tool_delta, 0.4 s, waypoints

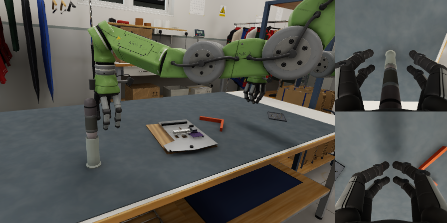R 462 262 1061, -1 100 0, -92 -1 -40, 5, tips 18 -11 146, 18 11 146, -18 11 147, -18 -11 147. L -182 250 638, 1 100 0, 52 -1 -85, 71, tips 18 44 147, 18 -44 146, -18 -44 146, -18 44 147. Base. Camera 404, 2 31 95, 100 -6 0

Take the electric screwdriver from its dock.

R500500500500500500499t500501500m500501500r500500500 L454500507501499500501t500500499i500499500m500500500r500500500 B500500500
